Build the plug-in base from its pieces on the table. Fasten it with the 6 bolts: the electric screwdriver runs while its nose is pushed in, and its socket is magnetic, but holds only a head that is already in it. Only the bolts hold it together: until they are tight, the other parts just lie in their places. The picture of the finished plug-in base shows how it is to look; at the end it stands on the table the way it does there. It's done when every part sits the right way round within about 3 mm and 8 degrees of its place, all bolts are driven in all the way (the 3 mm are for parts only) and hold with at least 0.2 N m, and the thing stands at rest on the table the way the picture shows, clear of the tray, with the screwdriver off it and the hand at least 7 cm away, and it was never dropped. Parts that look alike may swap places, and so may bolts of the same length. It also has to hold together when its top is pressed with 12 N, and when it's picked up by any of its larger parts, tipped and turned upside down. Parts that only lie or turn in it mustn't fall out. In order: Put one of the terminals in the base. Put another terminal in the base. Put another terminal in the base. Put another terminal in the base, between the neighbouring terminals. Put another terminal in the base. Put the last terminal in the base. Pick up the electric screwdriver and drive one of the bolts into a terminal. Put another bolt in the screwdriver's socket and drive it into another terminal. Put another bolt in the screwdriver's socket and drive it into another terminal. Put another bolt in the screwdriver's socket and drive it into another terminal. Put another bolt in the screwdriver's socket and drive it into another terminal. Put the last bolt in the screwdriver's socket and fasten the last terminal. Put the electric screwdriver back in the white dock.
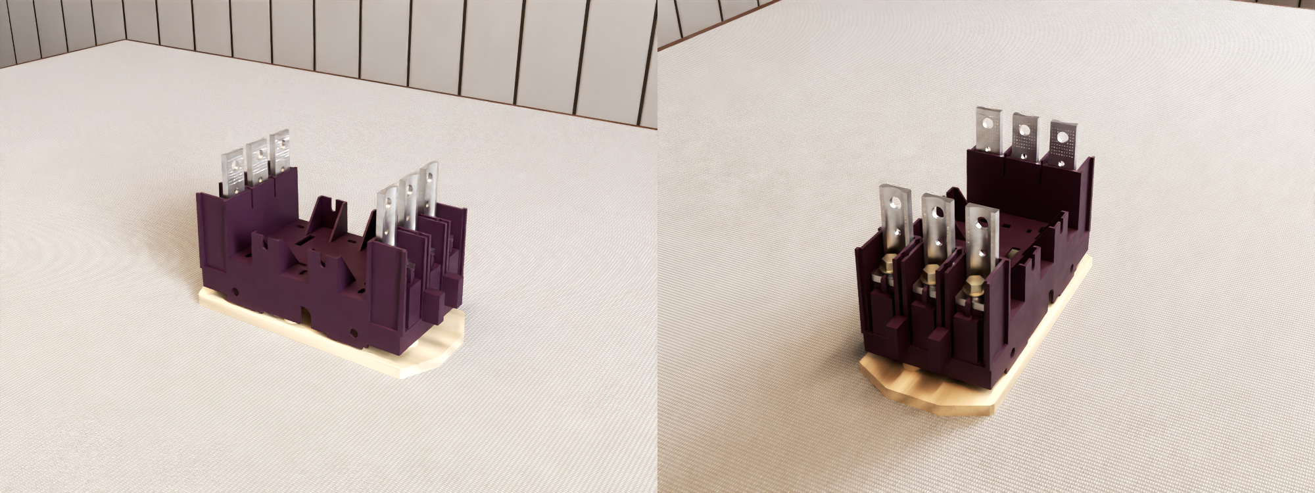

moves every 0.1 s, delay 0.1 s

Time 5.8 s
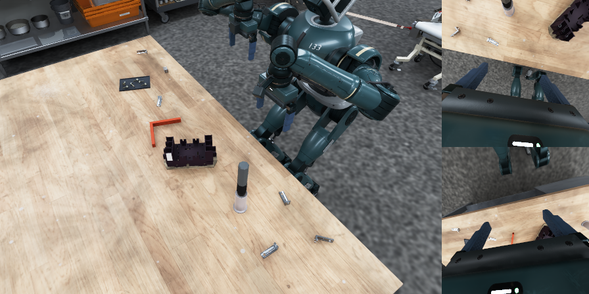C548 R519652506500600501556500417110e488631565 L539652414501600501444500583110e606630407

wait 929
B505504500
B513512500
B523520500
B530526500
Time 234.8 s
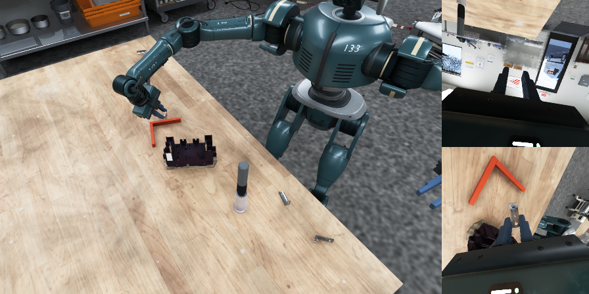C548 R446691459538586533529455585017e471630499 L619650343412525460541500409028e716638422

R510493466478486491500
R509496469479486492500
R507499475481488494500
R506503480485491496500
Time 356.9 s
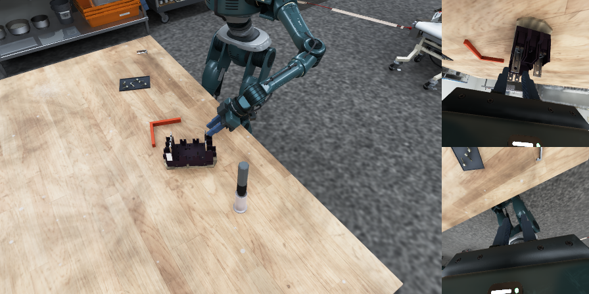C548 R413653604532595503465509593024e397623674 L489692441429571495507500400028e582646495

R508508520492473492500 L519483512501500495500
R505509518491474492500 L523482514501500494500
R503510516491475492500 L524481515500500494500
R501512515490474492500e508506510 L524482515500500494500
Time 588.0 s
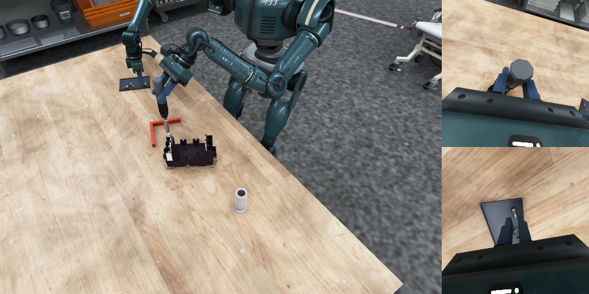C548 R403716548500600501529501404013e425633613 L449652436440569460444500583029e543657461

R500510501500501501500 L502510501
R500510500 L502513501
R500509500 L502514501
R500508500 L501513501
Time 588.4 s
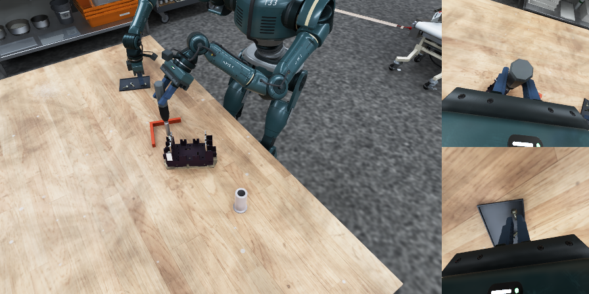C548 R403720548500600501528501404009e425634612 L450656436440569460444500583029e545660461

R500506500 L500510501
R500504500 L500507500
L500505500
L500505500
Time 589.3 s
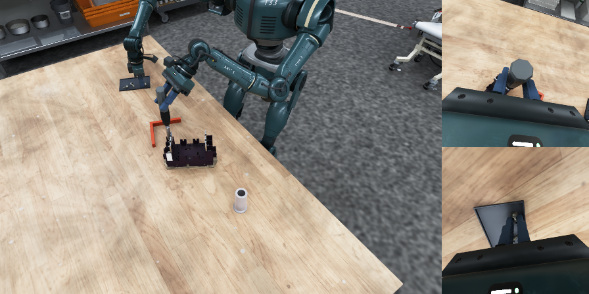C548 R403723548499600501528501404009e425634611 L450661437440569460444500583029e546663462

hold
hold
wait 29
L500504499
hold
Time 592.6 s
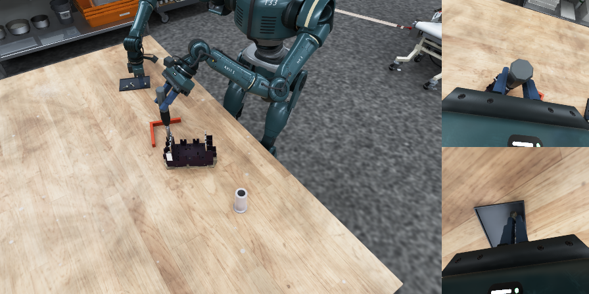C548 R403723548499600501528501404005e425634611 L450661437440569460444500583029e546663462

L500505498
hold
L500505498
hold
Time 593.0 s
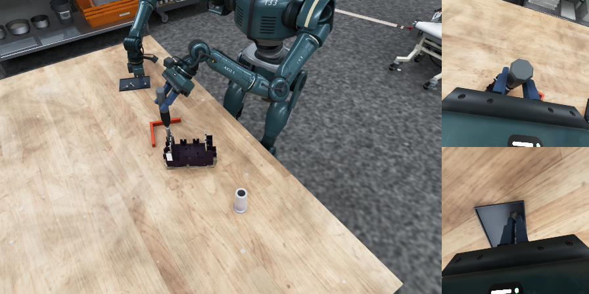C548 R403723548499600501528501404005e425634611 L450662436440569460444500583029e547663462

hold
L500498501
hold
hold
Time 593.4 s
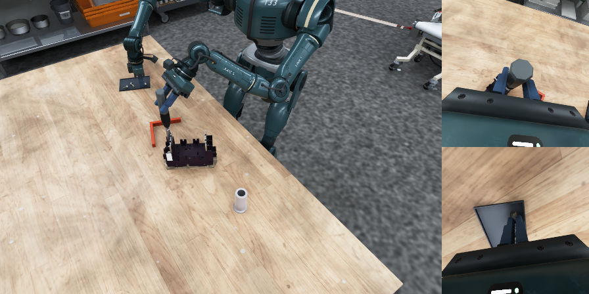C548 R403723548499600501528501404005e425634611 L450662436440569460444500583029e547663462

hold
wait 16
L501502500
L501505500
L500507500
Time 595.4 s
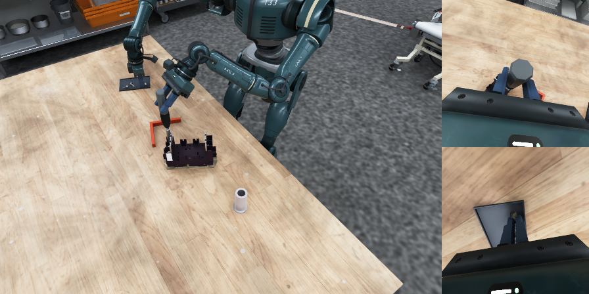C548 R403723548499600501528501404005e425634611 L450663436440569460444500583029e547663462

L500506501
L500507500
L500508500
L500507499
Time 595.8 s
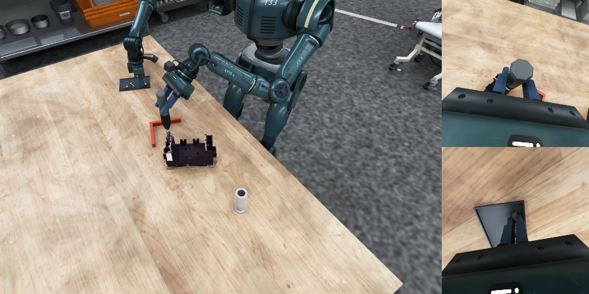C548 R403723548499600501528501404005e425634611 L450665436440569460444500583029e547665463

L500507499
L500507499
L500508499
hold
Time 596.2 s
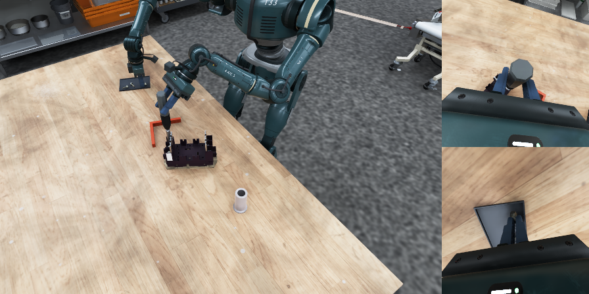C548 R403723548499600501528501404005e425634611 L450665437440569460444500583029e548665463

hold
L500508499
hold
hold
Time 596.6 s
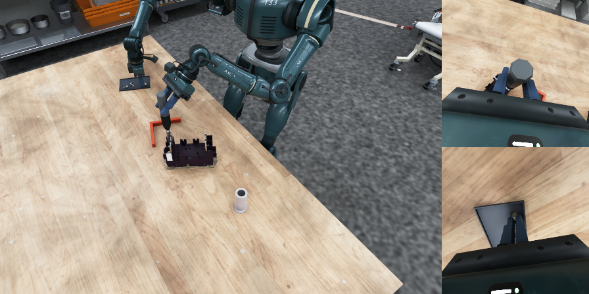C548 R403723548499600501528501404005e425634611 L450665437440569460444500583029e548665463

L500508499
hold
L500508499
hold
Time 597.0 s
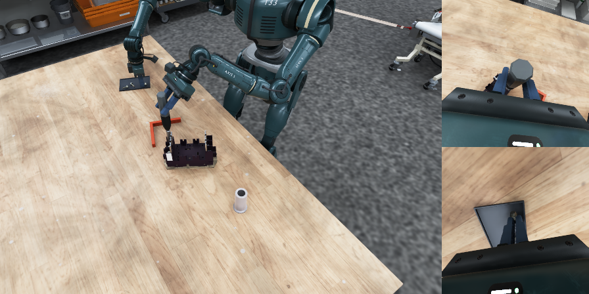C548 R403723548499600501528501404005e425634611 L450666437440569460444500583029e548666463

L500508499
L500508499
L500508499
hold
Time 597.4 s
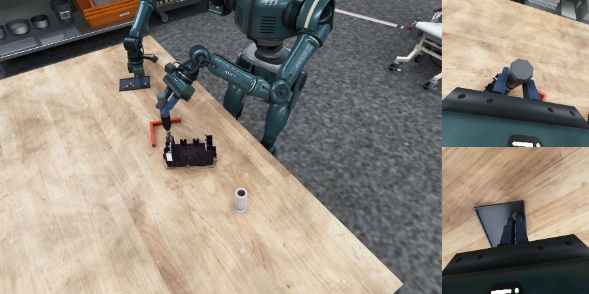C548 R403723548499600501528501404005e425634611 L450666437440569460444500583029e548666463

L500508499
L500508499
L500509499
hold
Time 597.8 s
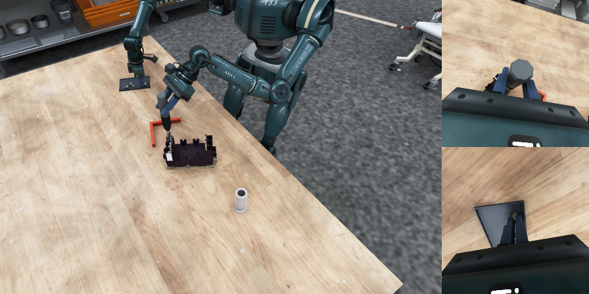C548 R403723548499600501528501404005e425634611 L450666437440569460444500583029e548666463

hold
hold
hold
hold
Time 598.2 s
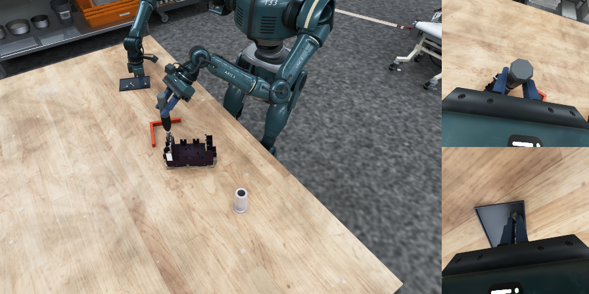C548 R403723548499600501528501404005e425634611 L450667436440569459444500583029e548666463

hold
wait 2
Le491518521
Re499497498
L500509499
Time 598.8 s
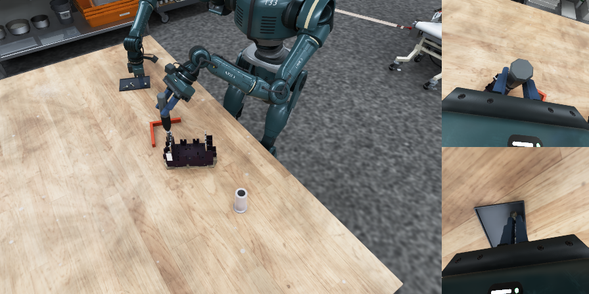C548 R403723548499600501528501404005e425635611 L450666436440569460445500583029e546668466

hold
hold
hold
hold
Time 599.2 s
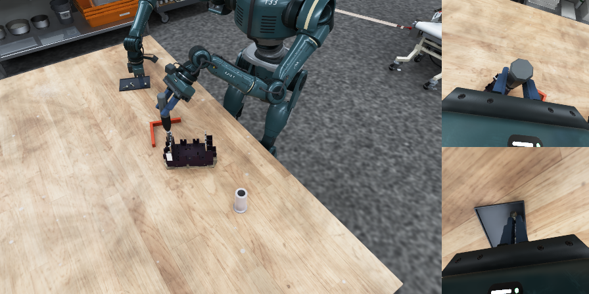C548 R403723548499600501528501404005e424634611 L450667437439569460444500583029e546669468

hold
hold
hold
hold
hold
hold
hold
hold
hold
hold
hold
hold
R500501499
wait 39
R499500500 L500508499
R499498500 L500507499
R500495499500500499500 L500504499
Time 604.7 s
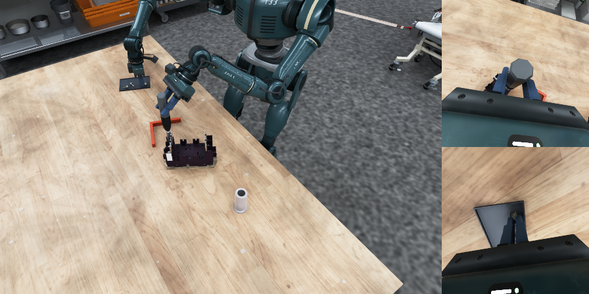C548 R403723548499600501528501404005e424634611 L450667437439569460444500583029e546669468

R502491496499501498500 L499500499
R504489492497503496500 L499496499
R509487483495507492500 L500491500
R513487472493510488500 L501485500
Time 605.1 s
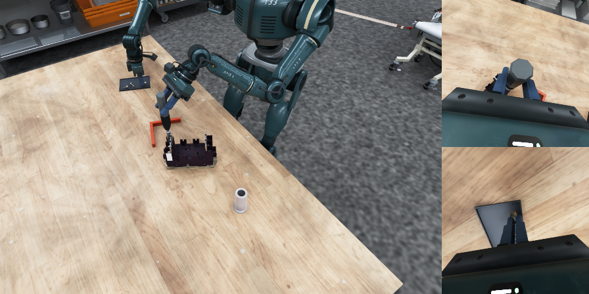C548 R404719546503600499526499404005e425633612 L450666436440569460444500583029e545668468

R519488462491512484500 L500480500
R522489456490513481500 L500482501
R523490453490514480500 L499483501
R524490452491514480500e494506476 L499483501500501500500
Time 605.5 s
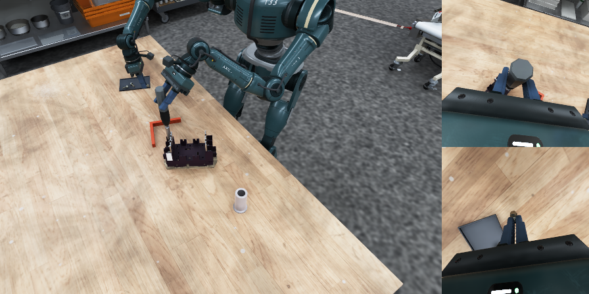C548 R411714531524596485507483402005e423635606 L450659436440569460444500583029e543665467

R524489451492513479500 L498483504500502500500
R524488450493512478500 L497484509500504500500
R524488450493511478500 L494485516500506500500
R524487450494511478500 L491486523500508500500
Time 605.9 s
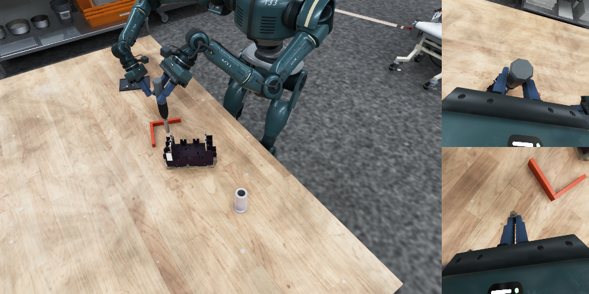C548 R422709510548582468481474405005e421638594 L449652438439570462447500585029e540661466

R523487451495511477500 L490487529500510500500
R523488451496510476500e503517467 L490488533500511500500
R523488452496509476500 L490490533500511500500
R522486453496507476500 L490492531500511501500
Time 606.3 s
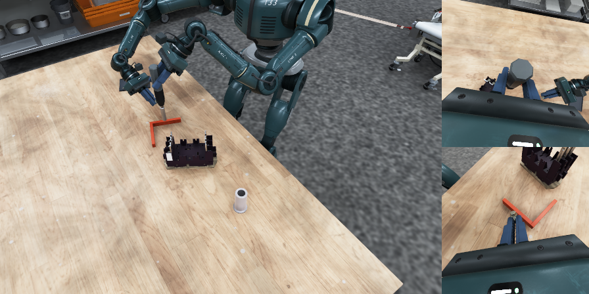C548 R432704489566559454458479412005e421646580 L444647450435570471459500591029e536659468

R520486458497506477500 L491496527500510501500
R517488463498505479500 L493500522501508500500
R512491472499504483500 L495503515500506500500
R508493481499503487500 L497504509500504501500
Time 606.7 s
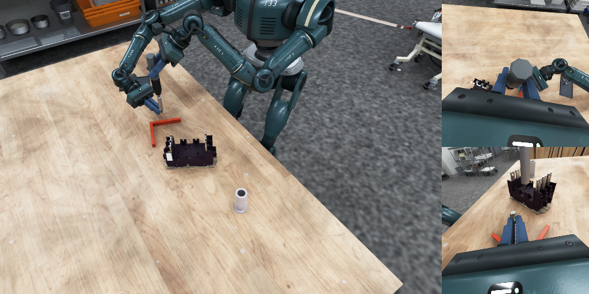C548 R441698471578533446445492417005e426654565 L440645461431570481473500596029e533658471

R505495489499502491500 L499504505
R503497494499501495500 L500503502500501500500
hold
hold
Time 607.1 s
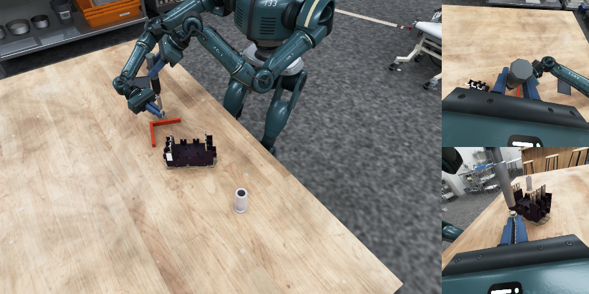C548 R443696465580520443442500418005e429658560 L439647464430569483477500597029e534660472

R500500500
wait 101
L500500501
L500502501
L501504501
